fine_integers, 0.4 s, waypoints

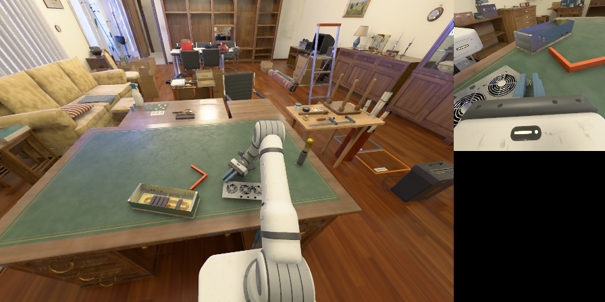R 527 84 35, -53 80 -29, 83 55 0, 13. Base. Camera 7 140 709, 74 -9 -66, -12 -99 0
52689,8380,3516,-9073,-16936,-6796,1322,0,0,0

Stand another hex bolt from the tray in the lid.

53137,7108,5072,-9070,-16958,-6799,1324,22,1,0
